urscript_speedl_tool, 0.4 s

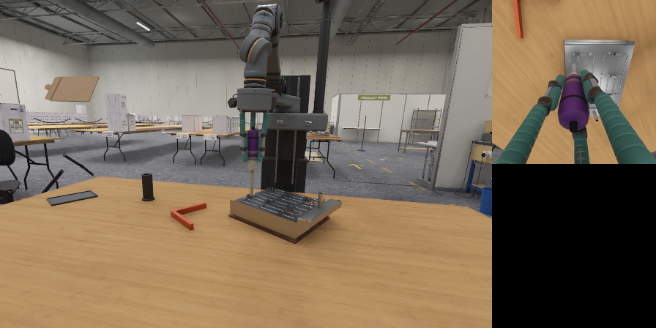R 23 113 713, 0 100 6, -2 -6 100, 36. Base. Camera 1086, 0 19 98, 100 -2 0

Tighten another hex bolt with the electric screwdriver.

speedl(in_tool([0.046, 0.033, 0.020, -0.08, 0.01, 0.00]), a=5)
rq_move(254)
set_base([0.000, 0.000, 0.000])
